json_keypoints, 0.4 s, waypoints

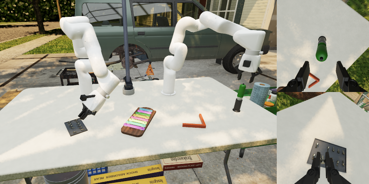R 448 -306 852, 28 -70 -66, -77 -57 28, 11. L 425 694 999, 0 0 -100, 87 50 0, 60. Camera 1308 -144 1360, -90 16 -41, 17 99 0
{"right": {"points": [413.8, -222.4, 930.8, 459.5, -297.6, 847.8, 435.9, -315.2, 856.4]}, "left": {"points": [424.4, 694.3, 1119.0, 459.2, 714.1, 999.0, 389.8, 674.6, 999.0]}}

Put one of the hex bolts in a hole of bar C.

{"right": {"points": [423.5, -192.1, 969.8, 448.3, -251.4, 867.9, 438.7, -266.7, 876.5]}, "left": {"points": [424.4, 694.3, 1119.1, 459.1, 714.2, 999.1, 389.8, 674.7, 999.1]}}
